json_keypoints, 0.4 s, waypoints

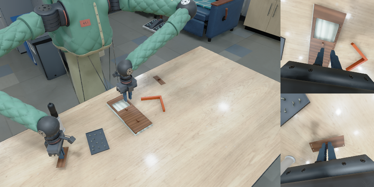R 711 -535 811, 0 0 -100, 82 -57 0, 7. L 630 -82 860, 1 -1 -100, 1 100 -1, 22. Base. Camera 1421 -592 1693, -61 46 -65, 62 78 -2
{"right": {"points": [710.9, -535.4, 930.6, 699.9, -527.8, 810.6, 721.9, -542.8, 810.6]}, "left": {"points": [628.7, -80.7, 980.0, 630.1, -60.7, 859.9, 629.6, -102.4, 860.1]}, "base": [0.0, 0.0, 0.000]}

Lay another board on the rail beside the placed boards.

{"right": {"points": [688.8, -430.9, 951.6, 677.5, -423.0, 831.9, 690.9, -437.8, 831.4]}, "left": {"points": [595.3, 31.9, 978.2, 587.2, 50.9, 858.0, 604.7, 11.0, 858.4]}, "base": [0.0, 0.0, -0.001]}
